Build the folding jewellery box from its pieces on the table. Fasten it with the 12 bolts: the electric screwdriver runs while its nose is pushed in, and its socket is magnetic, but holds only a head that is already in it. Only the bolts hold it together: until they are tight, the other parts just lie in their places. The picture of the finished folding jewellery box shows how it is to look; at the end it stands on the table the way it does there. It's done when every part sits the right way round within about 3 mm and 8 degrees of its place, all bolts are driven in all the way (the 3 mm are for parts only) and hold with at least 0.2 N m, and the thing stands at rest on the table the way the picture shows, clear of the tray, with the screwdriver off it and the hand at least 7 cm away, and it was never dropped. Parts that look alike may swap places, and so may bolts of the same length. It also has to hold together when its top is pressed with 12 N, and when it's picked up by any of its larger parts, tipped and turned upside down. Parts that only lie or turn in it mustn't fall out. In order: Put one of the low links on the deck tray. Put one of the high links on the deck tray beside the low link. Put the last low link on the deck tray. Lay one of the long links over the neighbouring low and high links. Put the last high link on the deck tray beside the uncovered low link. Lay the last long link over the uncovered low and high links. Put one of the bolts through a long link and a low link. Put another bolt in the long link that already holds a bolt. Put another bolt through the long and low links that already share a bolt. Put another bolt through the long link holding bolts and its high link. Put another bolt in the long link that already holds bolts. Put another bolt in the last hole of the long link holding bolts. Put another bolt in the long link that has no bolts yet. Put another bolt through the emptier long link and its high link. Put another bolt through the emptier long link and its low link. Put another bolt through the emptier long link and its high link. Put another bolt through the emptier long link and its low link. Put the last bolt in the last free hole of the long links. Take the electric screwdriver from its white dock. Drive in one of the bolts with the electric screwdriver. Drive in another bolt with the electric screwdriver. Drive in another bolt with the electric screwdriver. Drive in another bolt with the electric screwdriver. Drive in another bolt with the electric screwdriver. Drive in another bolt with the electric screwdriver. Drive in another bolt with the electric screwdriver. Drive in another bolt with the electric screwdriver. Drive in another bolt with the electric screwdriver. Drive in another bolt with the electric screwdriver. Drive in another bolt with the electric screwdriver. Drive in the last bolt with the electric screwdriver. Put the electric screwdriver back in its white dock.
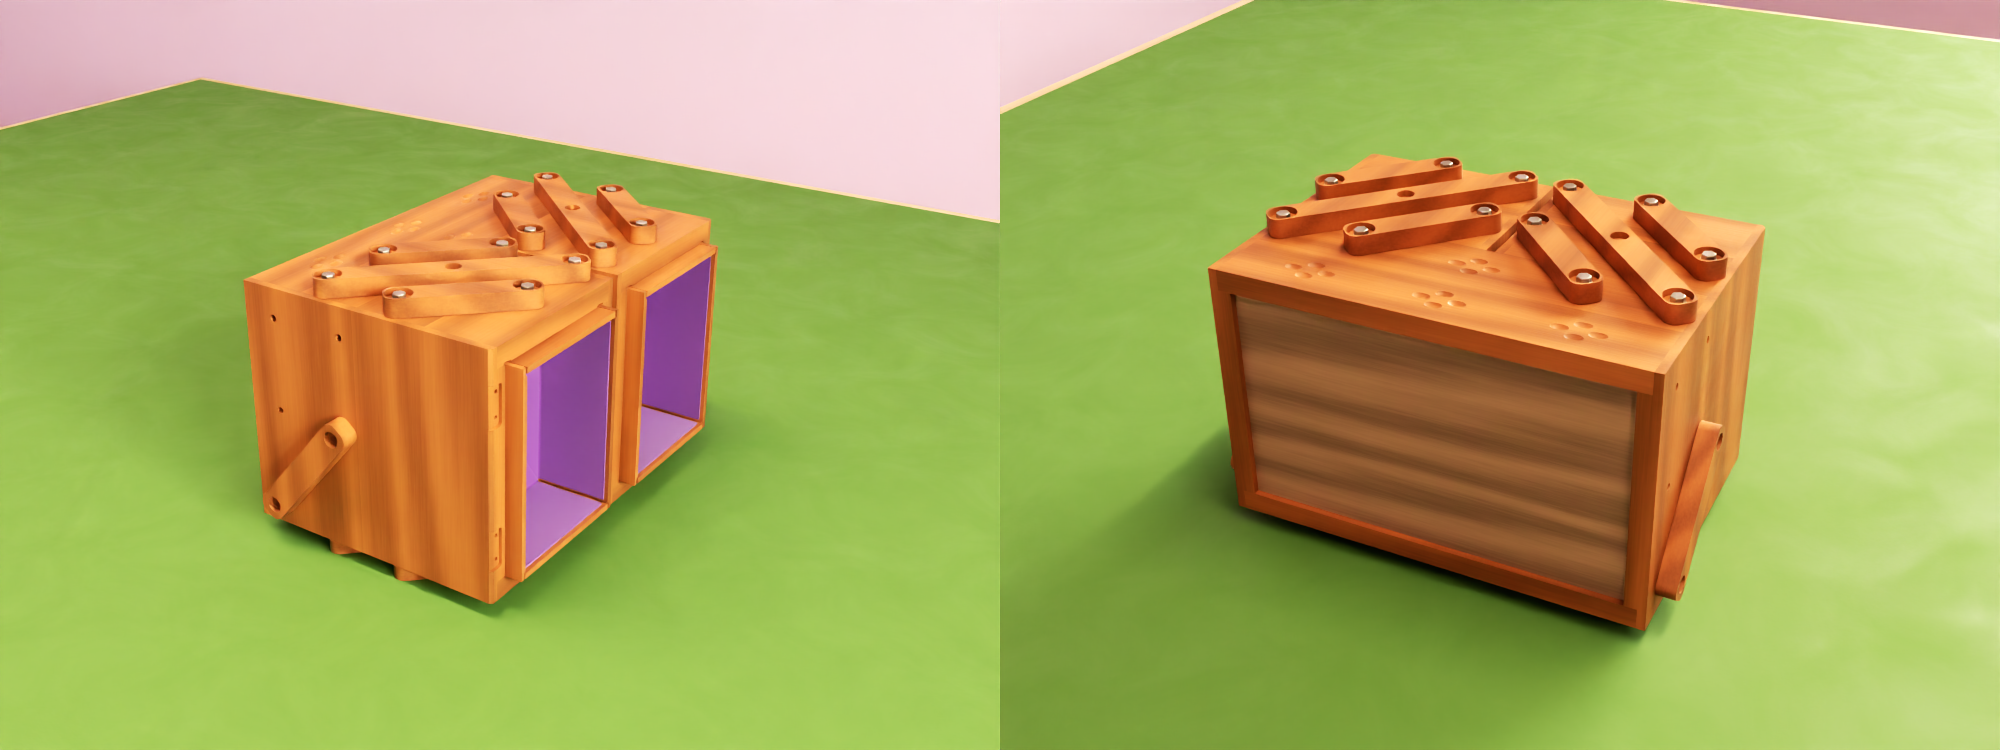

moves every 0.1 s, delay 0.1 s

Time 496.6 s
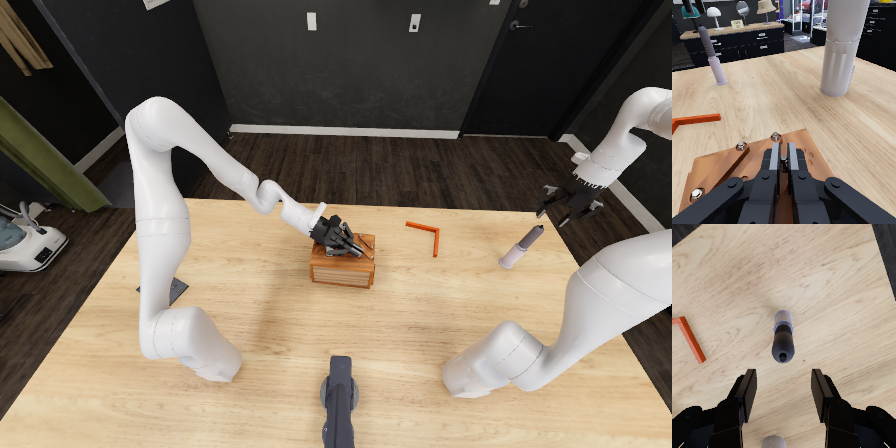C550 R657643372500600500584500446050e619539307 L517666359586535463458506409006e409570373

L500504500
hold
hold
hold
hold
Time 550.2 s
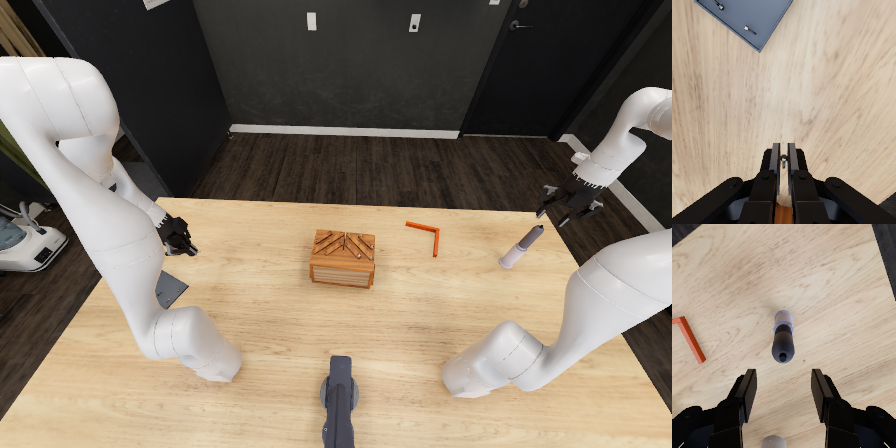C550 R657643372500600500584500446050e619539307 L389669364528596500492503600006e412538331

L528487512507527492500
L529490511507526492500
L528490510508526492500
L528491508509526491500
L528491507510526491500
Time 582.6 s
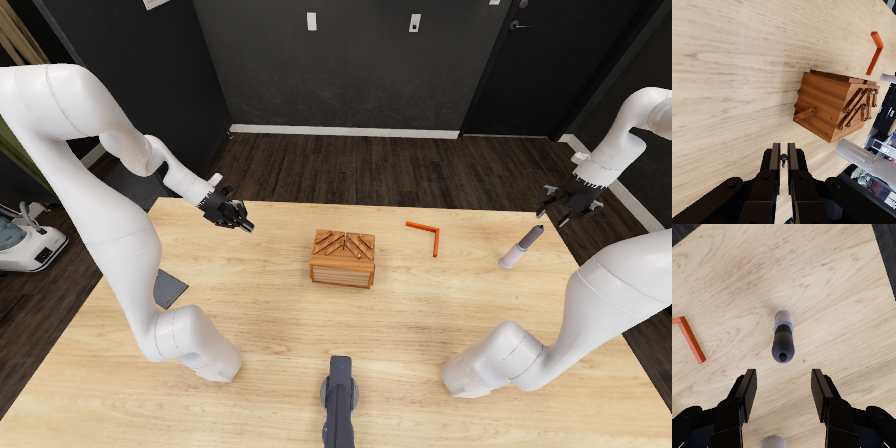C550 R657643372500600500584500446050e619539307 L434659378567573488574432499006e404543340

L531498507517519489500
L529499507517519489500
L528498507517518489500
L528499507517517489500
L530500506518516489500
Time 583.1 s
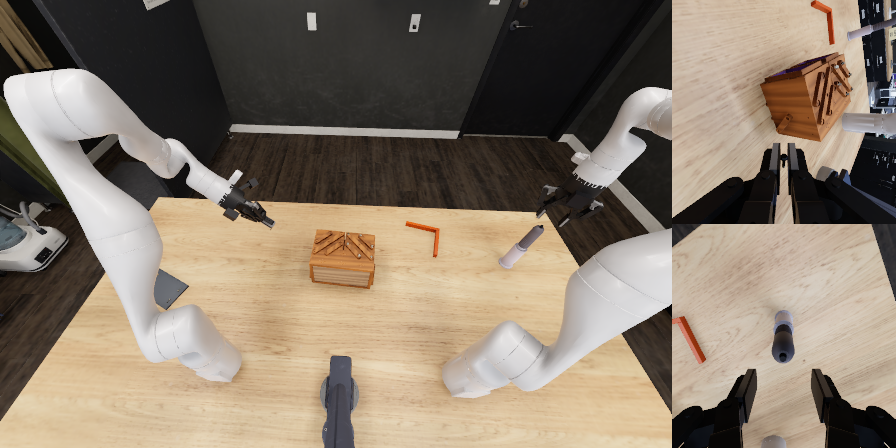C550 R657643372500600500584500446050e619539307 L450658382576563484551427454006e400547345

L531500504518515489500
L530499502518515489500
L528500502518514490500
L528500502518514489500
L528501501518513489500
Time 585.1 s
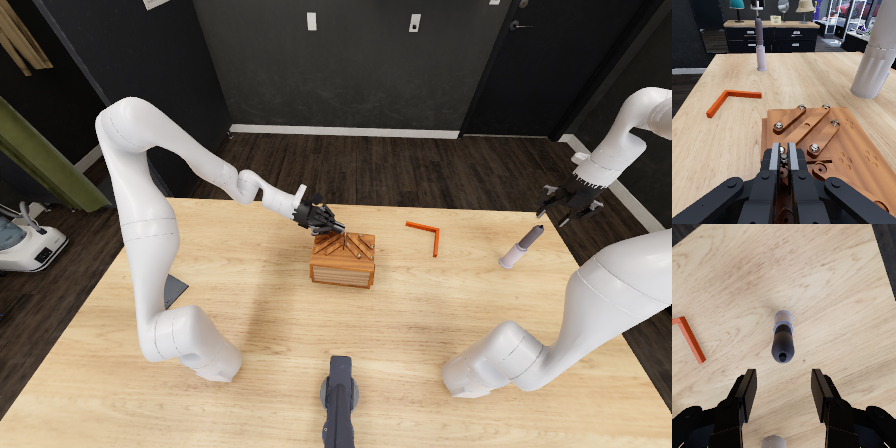C550 R657643372500600500584500446050e619539307 L504664380591536478478497403006e398569369

hold
L500500500
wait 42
L500501500
L499503501
L498504501
L498504502
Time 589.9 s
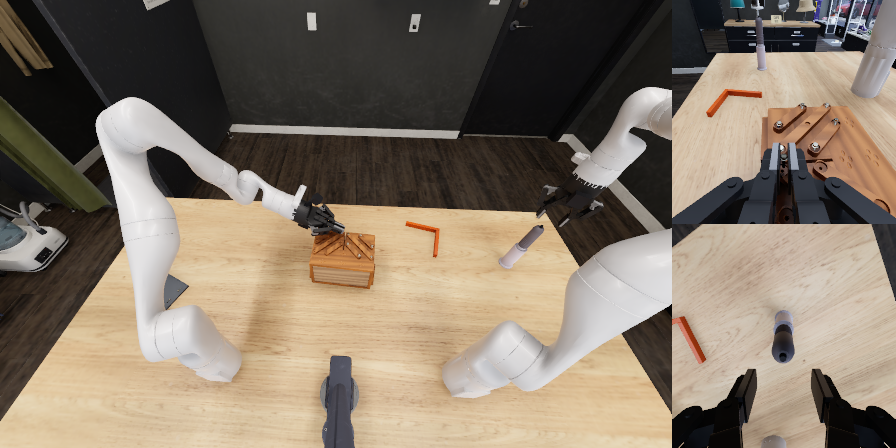C550 R657643372500600500584500446050e619539307 L503665380591536478478497403006e398570370

L499503501
L500503501
L501503500
L502502500
L502501499
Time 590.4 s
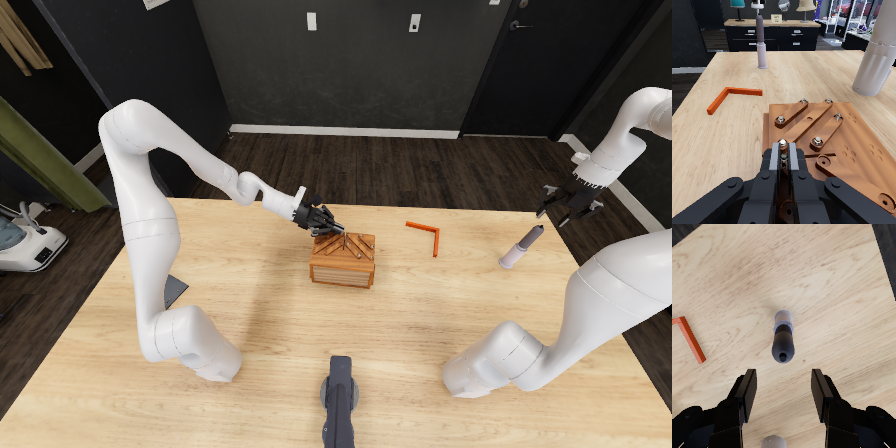C550 R657643372500600500584500446050e619539307 L503666380591536478478497403006e397571371

L502502500
L501502500
L500502500
L500502500
hold
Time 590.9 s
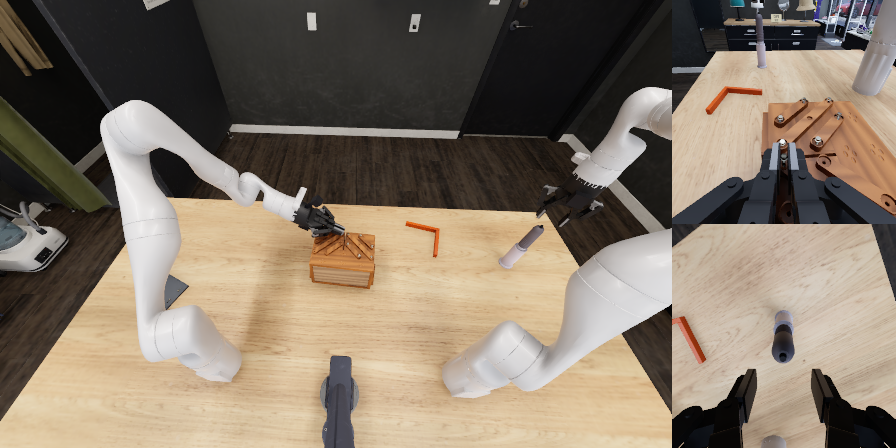C550 R657643372500600500584500446050e619539307 L503667380591536478478497403006e397572371

hold
hold
hold
hold
hold
hold
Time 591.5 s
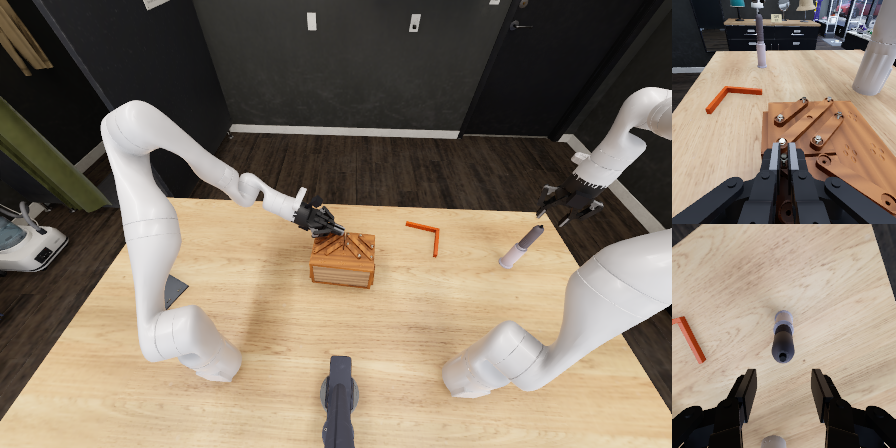C550 R657643372500600500584500446050e619539307 L503667380591536478478497403006e397572371

L500500500500500500504
hold
hold
hold
hold
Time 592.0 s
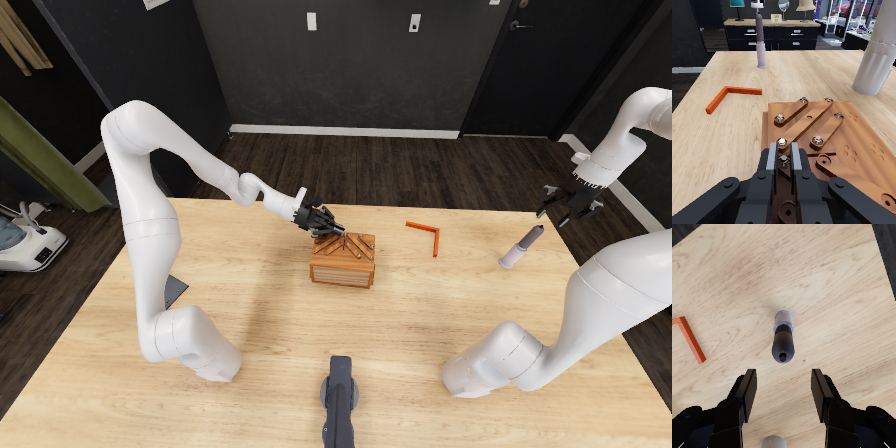C550 R657643372500600500584500446050e619539307 L503667380591536478478497403010e397572371

hold
hold
hold
hold
hold
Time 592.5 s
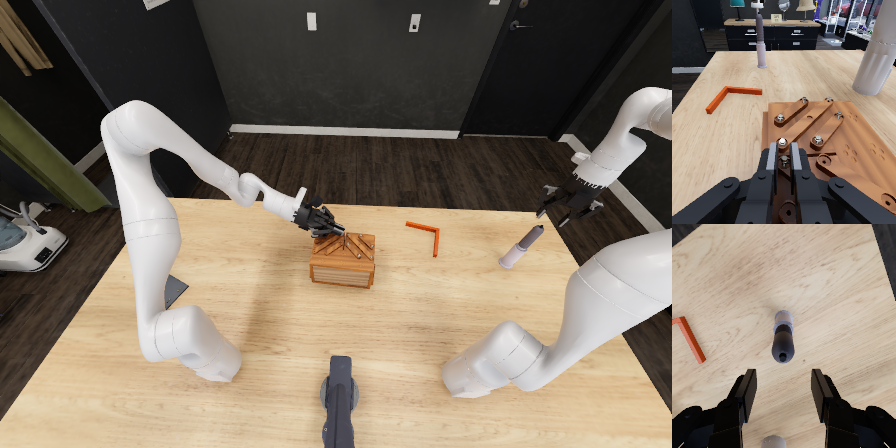C550 R657643372500600500584500446050e619539307 L503667380591536478478497403010e397572371

hold
hold
hold
hold
hold
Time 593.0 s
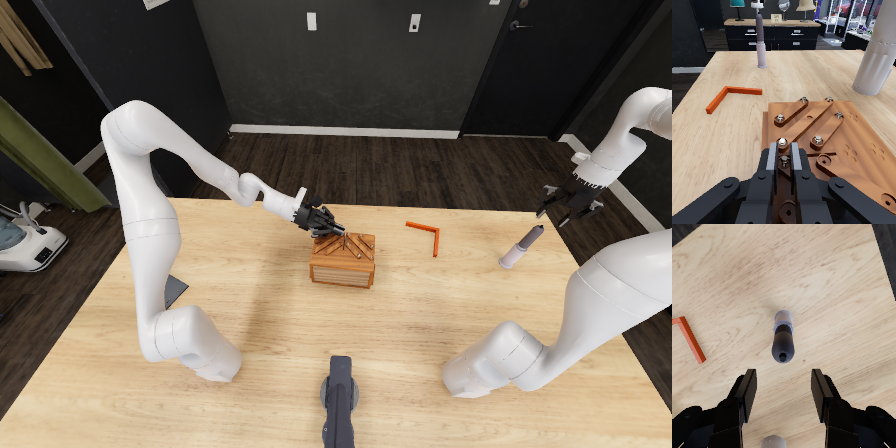C550 R657643372500600500584500446050e619539307 L503667380591536478478497403010e397572371

hold
hold
hold
hold
hold
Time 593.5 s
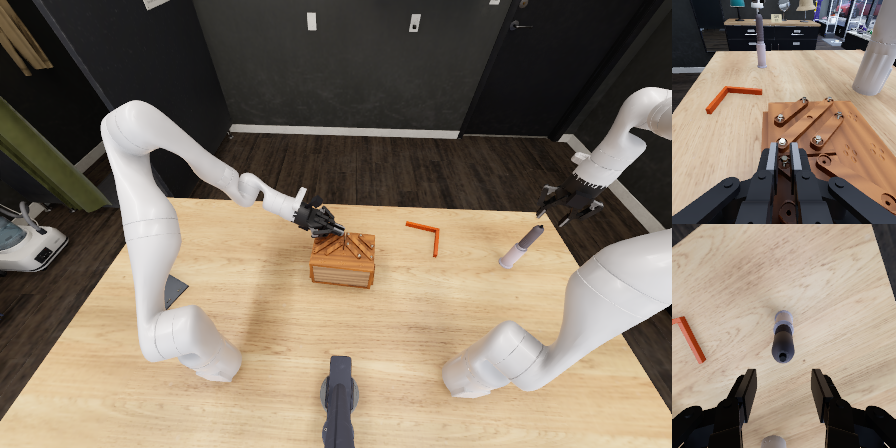C550 R657643372500600500584500446050e619539307 L503667380591536478478497403010e397572371

hold
hold
hold
hold
hold
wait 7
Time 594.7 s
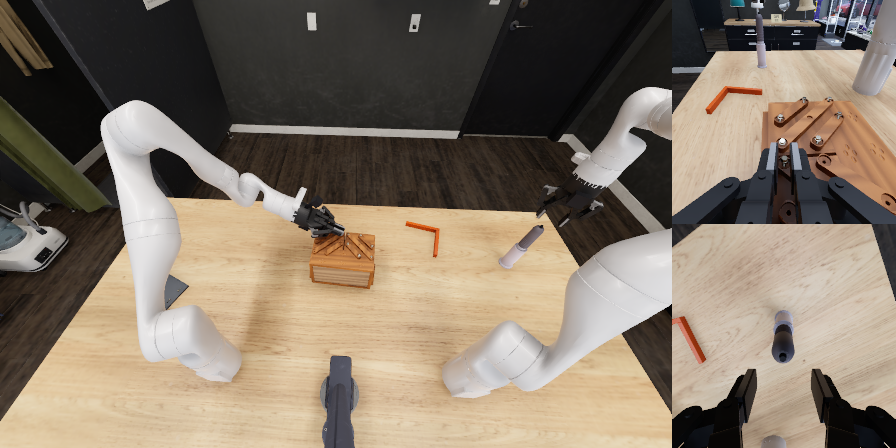C550 R657643372500600500584500446050e619539307 L503667380591536478478497403010e397572371

hold
hold
hold
hold
hold
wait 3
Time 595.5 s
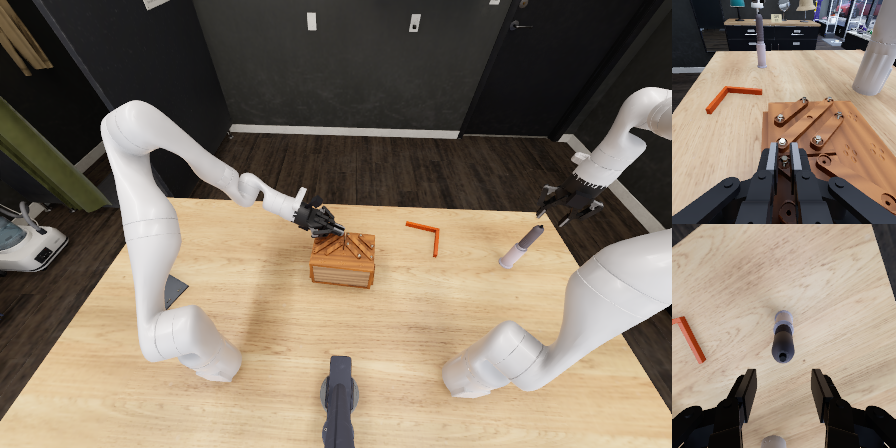C550 R657643372500600500584500446050e619539307 L503667380591536478478497403010e397572371

hold
hold
hold
hold
hold
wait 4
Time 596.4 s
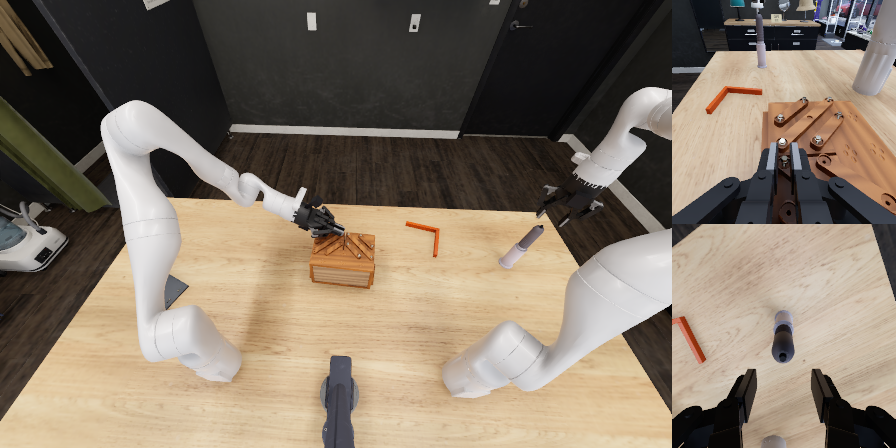C550 R657643372500600500584500446050e619539307 L503667380591536478478497403010e397572371

hold
hold
hold
hold
hold
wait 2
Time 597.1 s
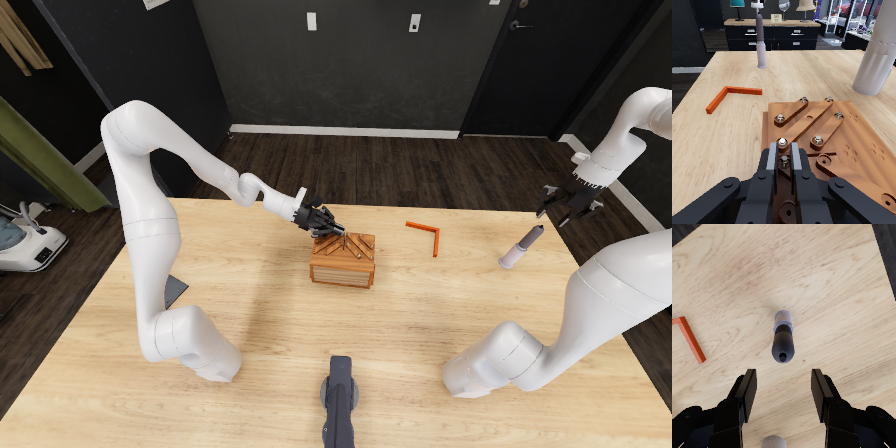C550 R657643372500600500584500446050e619539307 L503667380591536478478497403010e397572371

hold
hold
hold
hold
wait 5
L500499500
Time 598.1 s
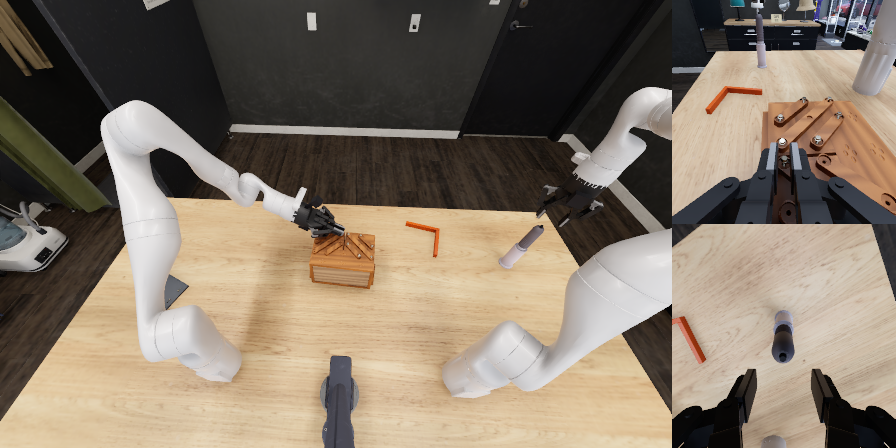C550 R657643372500600500584500446050e619539307 L503667380591536478478497403010e397572371

L499494500
L495488501
L481485501498499501500
L466487502495498503500
L456494503489495506500
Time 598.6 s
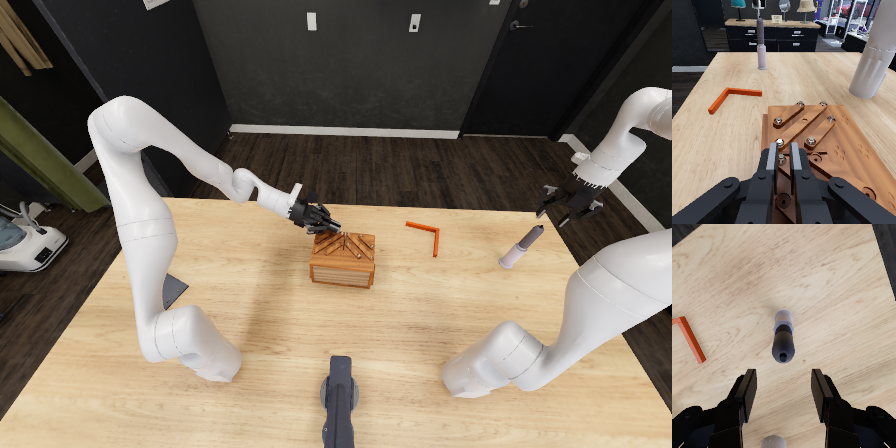C550 R657643372500600500584500446050e619539307 L496662381590537478479493402010e395566365

L456500503484492509500
L459503502481490511500
L464502500480489511500
L468502499479489511500
L469501500480488511500
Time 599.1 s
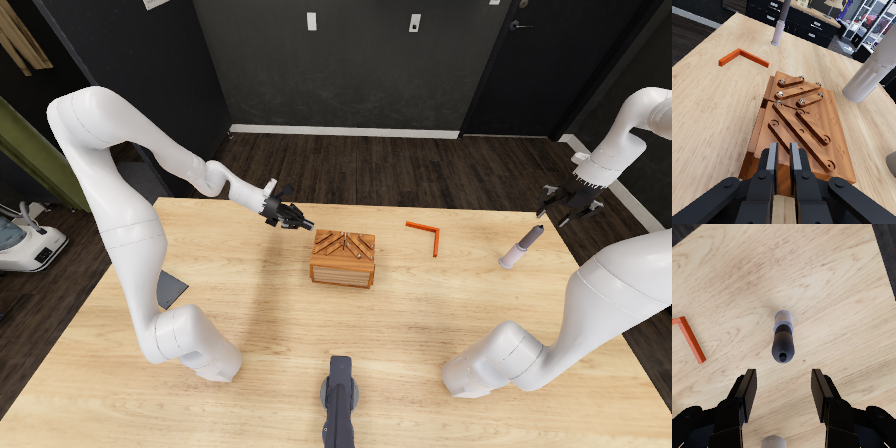C550 R656643372500600500584500446050e619539307 L475662381586546481502459409010e393558357

L470501499480488512500e512486487
L471501498480487512500
L472500496481486511500
L470501495481486511500
L469502496481485511500
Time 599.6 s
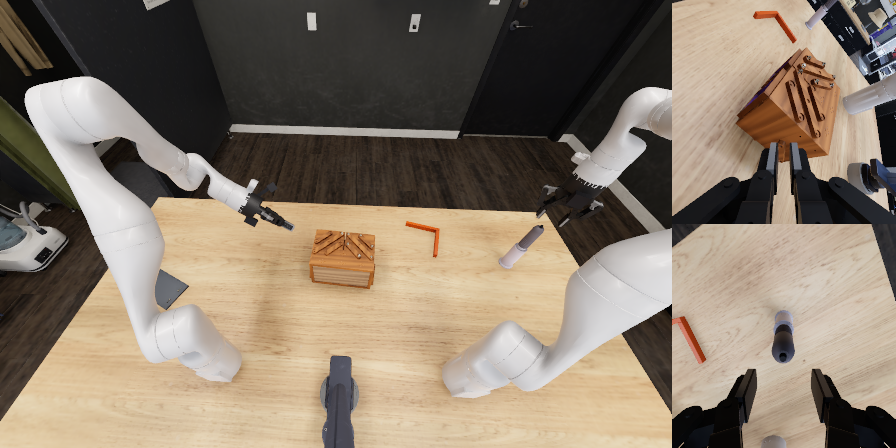C550 R657643372500600500584500446050e619539307 L459662380580557483533433433010e398551349

L470502497482484511500
L471501496482484511500
L471500496482483511500
L470500496482482511500
L470499495483482511500
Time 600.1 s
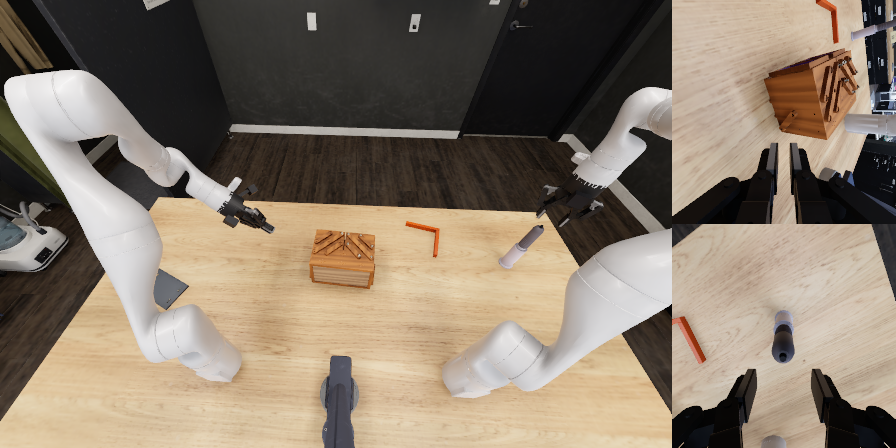C550 R657643372500600500584500446050e619539307 L443662378573567487562427473010e401546343

L470501496483482511500
L469502495483481511500
L469502494484480510500
L469501493485479510500
L469502493484478511500
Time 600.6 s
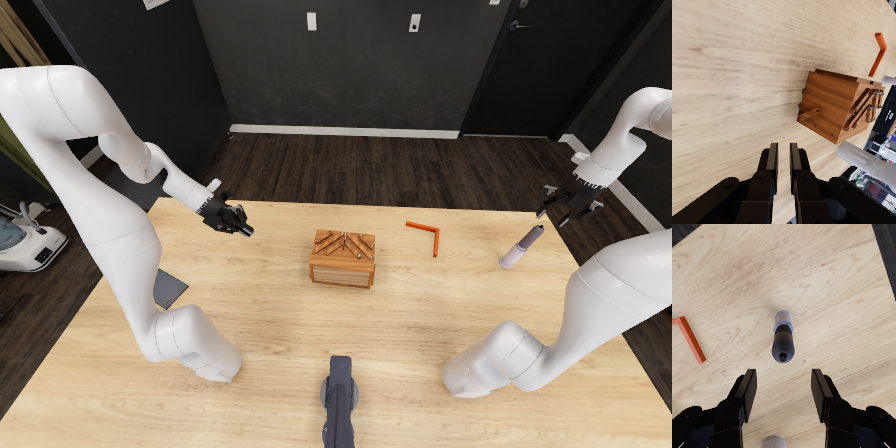C550 R657643372500600500584500446050e619539307 L427663375564576490577439520010e403543339

L469501494485478511500
L469501495486478510500
L470501495486477510500
L470502494487477510500
L469502494488477509500
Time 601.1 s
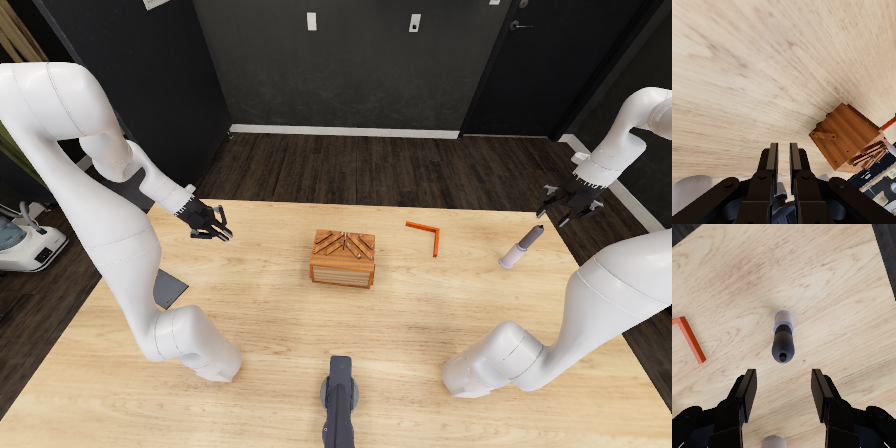C550 R657643372500600500584500446050e619539307 L410664372552585494567464565010e406541336

L469503493488476509500
L469503494489475509500
L469504494489475509500
L468505493490475509500e506501504
L469506493491475509500
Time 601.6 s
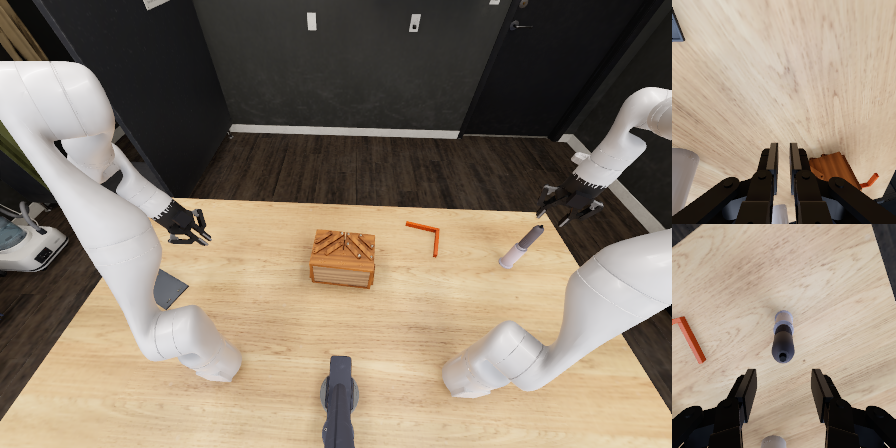C550 R657643372500600500584500446050e619539307 L394666369540591497533488594010e408541336

L470506492491475508500
L470507492492474508500
L468509492493474508500
L470510490493473508500
L471512488494473508500
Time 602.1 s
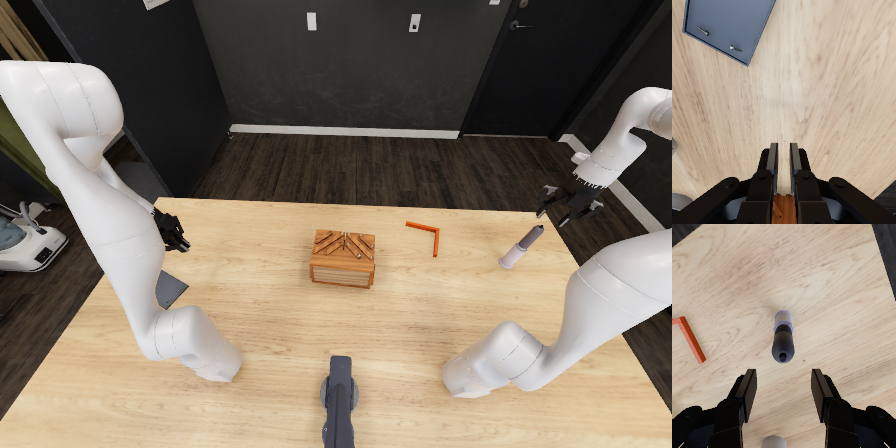C550 R657643372500600500584500446050e619539307 L377670364528596500485504599010e408542338

L472512490495473508500
L472513491496473507500
L474514492496473507500
L474515491497472507500
L474517489498472506500
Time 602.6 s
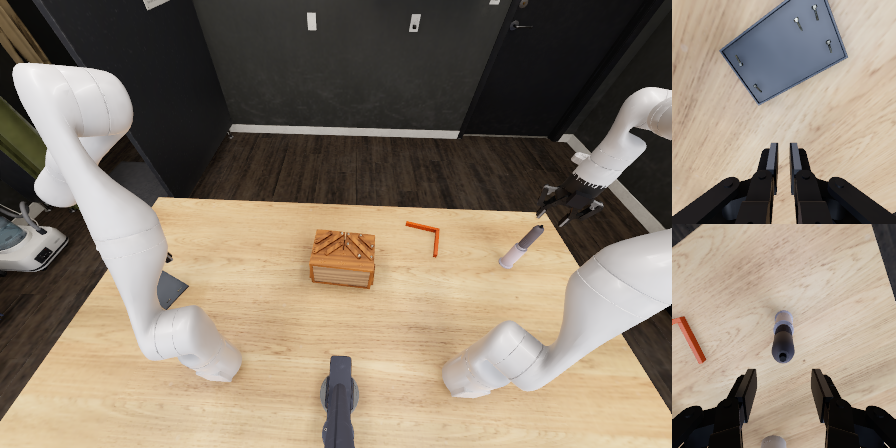C550 R656643372500600500584500446050e619539307 L363677359514599503438506578010e407545344

L472520486499473506500
L468525484499475506500
L467528484500477506500
L469526484500484504500
L477521488501492502500
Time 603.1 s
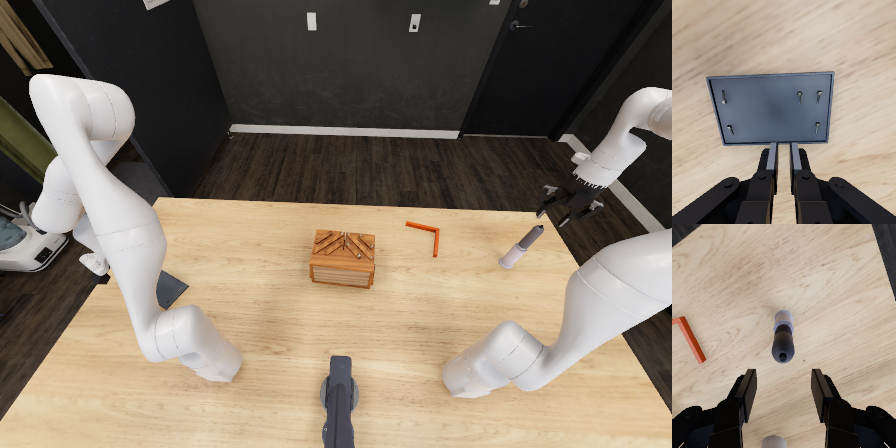C550 R657643372500600500584500446050e619539307 L346690351503600505411501546010e397553352

L485516493501497501500
L494512497
L498506499
hold
hold
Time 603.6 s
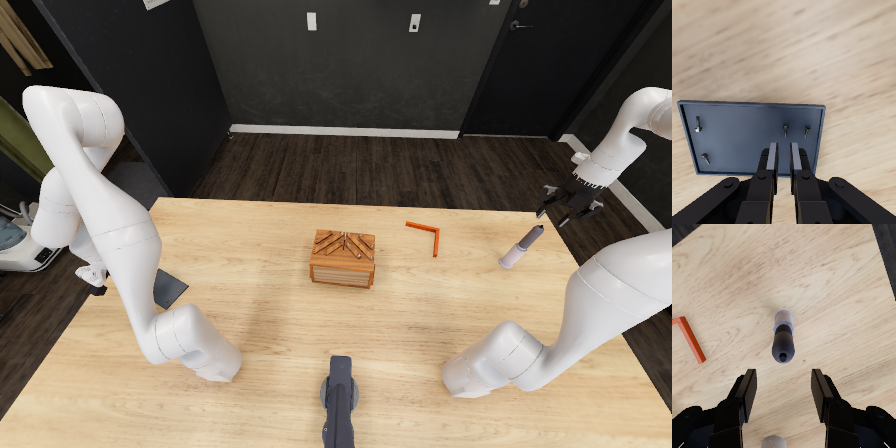C550 R656643372500600500584500446050e619539307 L342696349503600506410500543010e390556354

hold
hold
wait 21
L499502498
L497504495
L496507491
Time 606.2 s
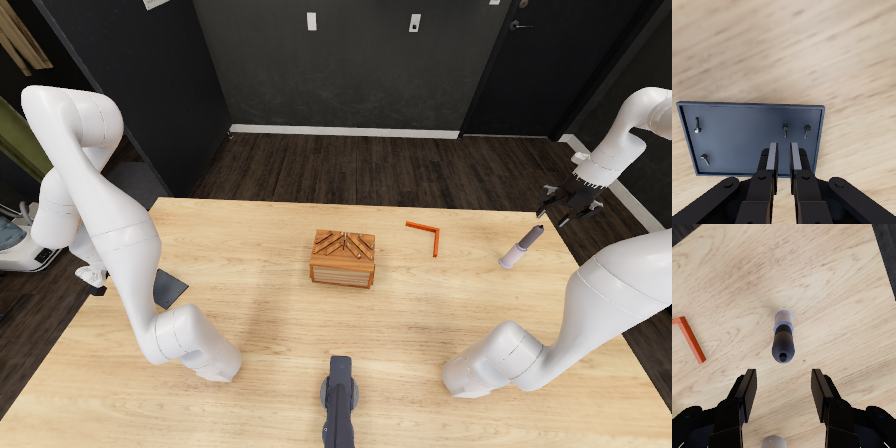C550 R656643372500600500584500446050e619539307 L342696348503600506410500543010e389557353

L495509490
L496510492
L498509497
L499508499
L499507500
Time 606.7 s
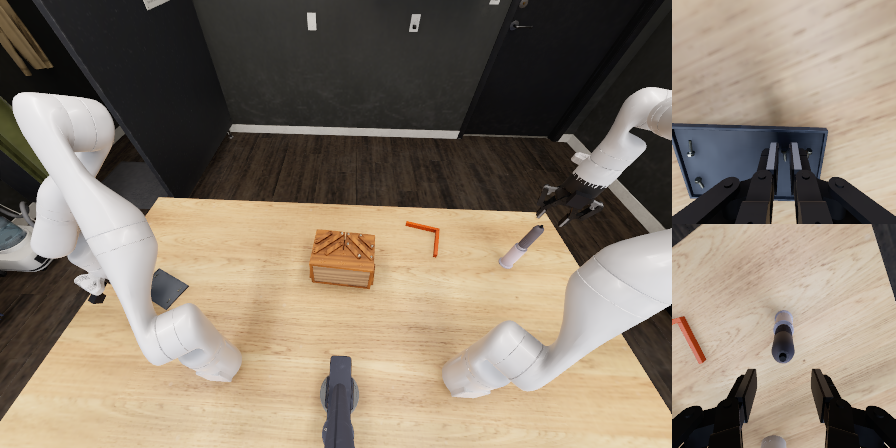C550 R656643372500600500584500446050e619539307 L340701345503600506410500543010e384559354

L499505500
L500504500
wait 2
L501503500500500500495
L501503500500500500495
L501503500500500500495
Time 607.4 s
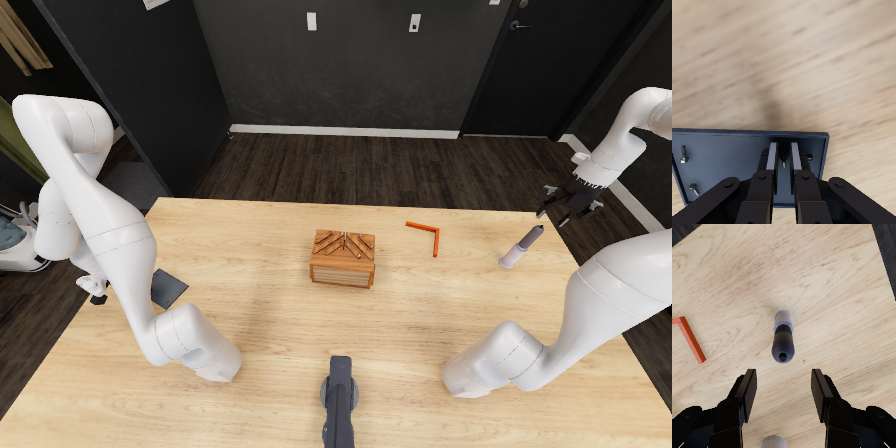C550 R656643372500600500584500446050e619539307 L340702345502600507410499543009e383560354

hold
hold
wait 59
L501500500
L501493500
L504483502499501500500
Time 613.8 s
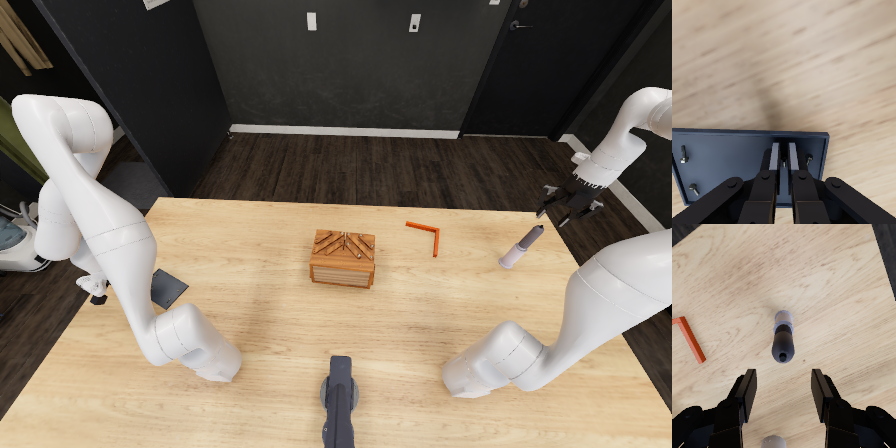C550 R656643372500600500584500446050e619539307 L340702345502600506410499543006e384559354

L511472508500504499500
L521467514500509498500e535481493
L528464518500517497500
L532467520499524495500
L529472518500527494500
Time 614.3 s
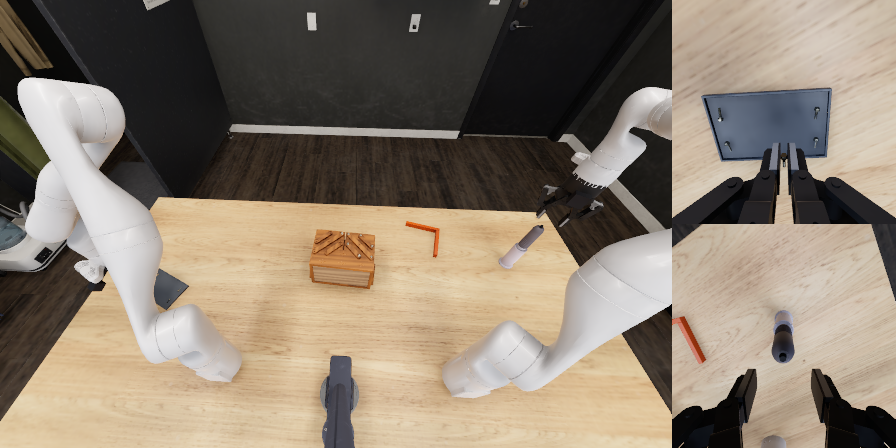C550 R656643372500600500584500446050e619539307 L350686351506600506419502559006e400549348

L527477516501528494500
L525480514502529493500
L526481513502529493500
L525483511503528493500
L526483512504528493500
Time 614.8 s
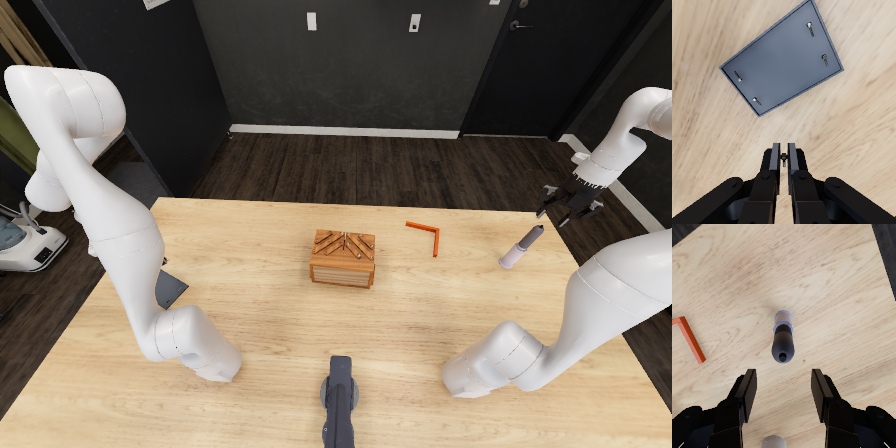C550 R657643372500600500584500446050e619539307 L364674359519598502459506591006e405544341

L527485511505527492500
L528485512506527492500
L529487510506527492500
L530488509507527492500
L531489509508526492500
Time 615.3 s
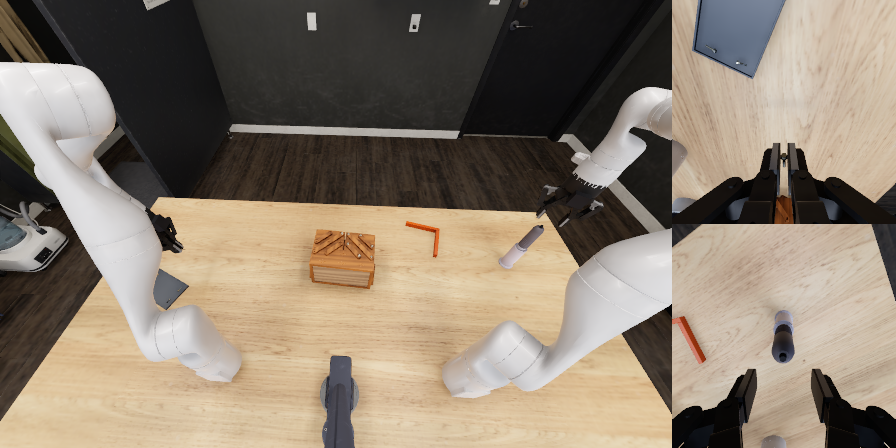C550 R657643372500600500584500446050e619539307 L379667365532595498510498600006e406541336

L531490510509526491500
L531491509509526491500
L531492508510525491500
L532494507511525491500
L532495506511525491500
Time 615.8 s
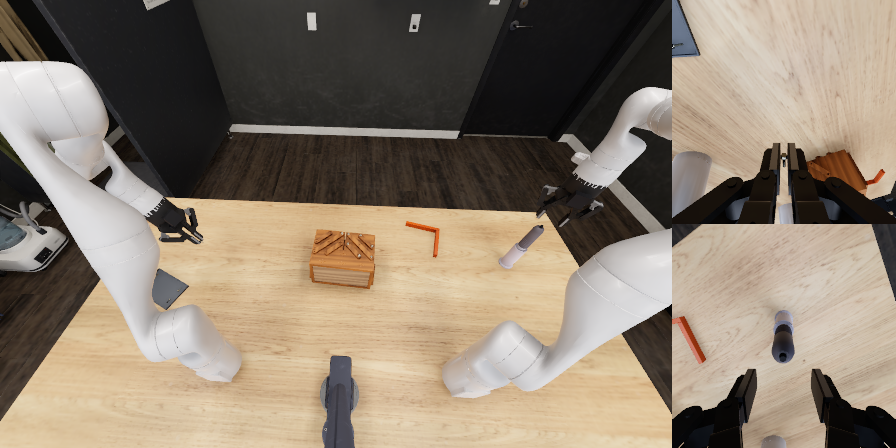C550 R657643372500600500584500446050e619539307 L396662369545589495553478582006e405540334

L532497507511524491500
L532498507512524490500
L532497506513524490500
L532497505514523490500
L533498504514522490500
